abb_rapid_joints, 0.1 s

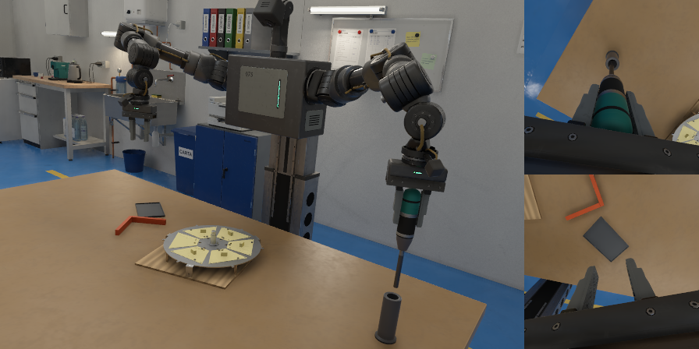R joints 116 44 -116 125 -74 11 -40, 441 -299 1047, 0 0 -100, 47 -88 0, 40. L joints 115 52 -148 44 -74 37 -75, 504 700 1051, 1 0 -100, 42 -91 0, 36. Torso joints 789. Base. Camera 1362 953 1353, -77 -58 -26, -61 79 7
T_ROB_R: MoveAbsJ [116.3,44.5,-116.1,124.9,-73.6,10.9,-40.3], vmax, fine, tool0;
T_ROB_R: g_MoveTo 40.3;
T_ROB_L: MoveAbsJ [115.0,52.2,-147.7,43.8,-73.7,37.1,-75.5], vmax, fine, tool0;
T_ROB_L: g_MoveTo 35.7;
Set_torso [789.0];
Set_base [0.0,0.0,0.0];

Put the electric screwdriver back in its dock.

T_ROB_R: MoveAbsJ [116.3,44.6,-116.2,124.9,-73.5,10.8,-40.3], vmax, fine, tool0;
T_ROB_L: MoveAbsJ [115.3,52.7,-147.4,44.6,-73.8,36.4,-75.1], vmax, fine, tool0;
T_ROB_L: g_MoveTo 0.0;
Set_base [0.1,-0.1,0.0];
